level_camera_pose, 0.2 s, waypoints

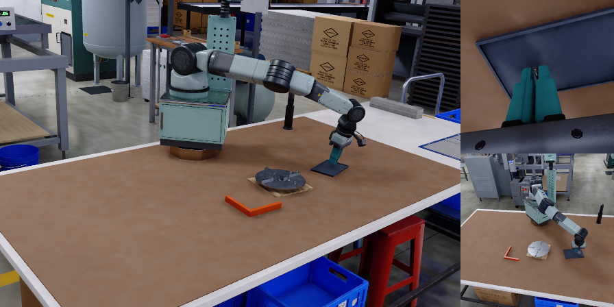R 459 710 1920, -18 97 14, -62 0 -78, 6. Camera 739, 2 35 94, 100 -7 0
R615678730482597514438500422006

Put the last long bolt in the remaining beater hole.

R615678730485597517426500433000
